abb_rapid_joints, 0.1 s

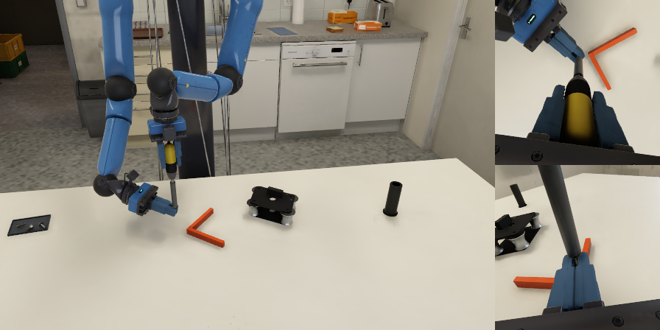R joints 13 7 45 86 -73 54, 468 -88 89, 41 88 -23, 91 -42 -2, 5. L joints -39 21 90 -4 -107 48, 471 -80 255, 10 1 -100, -19 98 0, 32. Torso joints 819. Base. Camera 1479 -25 802, -86 14 -49, 16 99 1
T_ROB_R: MoveAbsJ [13.1,6.8,44.7,86.4,-72.9,54.3], vmax, fine, tool0;
T_ROB_R: g_MoveTo 4.8;
T_ROB_L: MoveAbsJ [-38.9,21.1,90.0,-4.2,-107.1,48.3], vmax, fine, tool0;
T_ROB_L: g_MoveTo 31.5;
Set_torso [819.0];
Set_base [0.0,0.0,0.0];

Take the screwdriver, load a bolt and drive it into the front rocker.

T_ROB_R: MoveAbsJ [13.1,6.8,44.7,86.4,-73.0,54.2], vmax, fine, tool0;
T_ROB_R: g_MoveTo 19.8;
T_ROB_L: MoveAbsJ [-39.0,21.0,90.2,-4.3,-107.1,48.3], vmax, fine, tool0;
T_ROB_L: g_MoveTo 0.0;
